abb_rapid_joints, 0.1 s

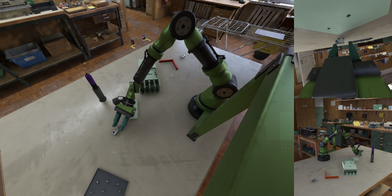R joints -23 46 21 108 70 44 25, 260 429 35, -24 79 -57, -96 -29 0, 36. Camera 31 449 536, 41 -41 -81, -71 -71 0
MoveAbsJ [-22.7,46.0,20.7,108.1,69.6,43.7,25.1], vmax, fine, tool0;
g_MoveTo 36.0;

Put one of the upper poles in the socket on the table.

MoveAbsJ [-22.6,48.3,20.7,107.3,70.0,43.4,23.3], vmax, fine, tool0;
